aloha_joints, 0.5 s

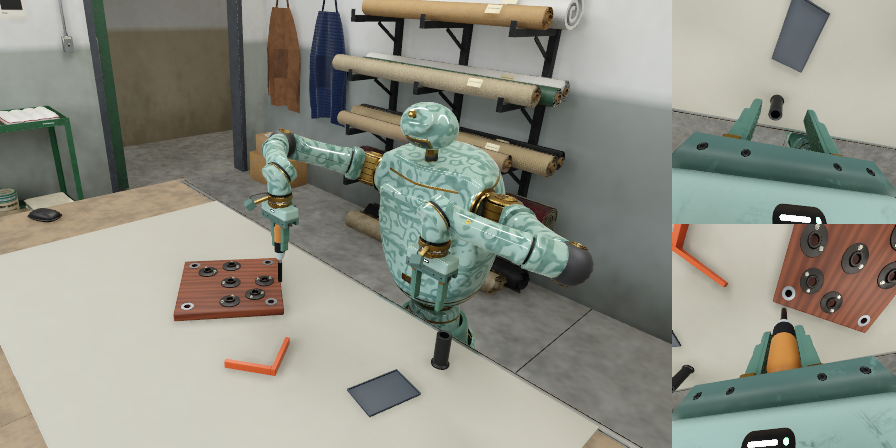R joints 123 36 -101 96 140 -108 94, 535 -170 218, 0 0 -100, 0 -100 0, 31. L joints 111 62 -79 119 150 -131 107, 441 280 233, 0 0 -100, 0 -100 0, 60. Torso joints 220. Base. Camera 1265 869 863, -61 -68 -42, -75 66 4
[1.942, 1.085, -1.372, 2.083, 2.613, -2.281, 1.862, 0.54, 2.152, 0.622, -1.763, 1.676, 2.452, -1.891, 1.632, 0.28, 0.220, 0.000, 0.000, 0.000]

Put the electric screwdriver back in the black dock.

[1.943, 1.087, -1.372, 2.086, 2.614, -2.280, 1.864, 0.54, 2.155, 0.624, -1.762, 1.680, 2.453, -1.892, 1.634, 0.00, 0.220, -0.025, 0.110, -0.002]
